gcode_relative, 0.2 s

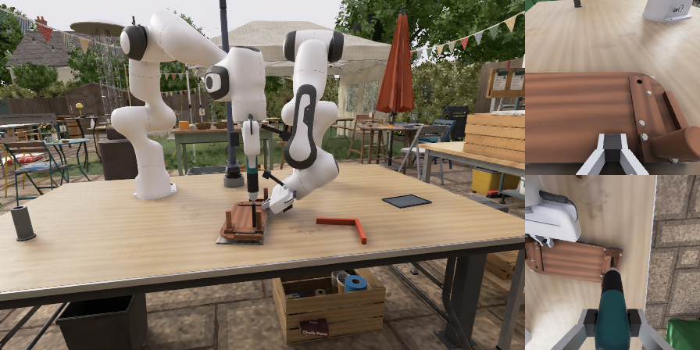R 579 34 233, 0 1 -100, 100 -7 0, 31. L 394 94 34, -21 -83 -52, -97 24 -1, 0. Camera 1301 -38 380, -96 13 -25, 14 99 -3

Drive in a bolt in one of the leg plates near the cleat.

T1 G91 G1 X-0.3 Y0.9 Z0.9 A0.0 B0.0 C0.0 S21.6
T2 G91 G1 X0.0 Y0.0 Z0.0 A0.0 B0.0 C0.0 S0.1
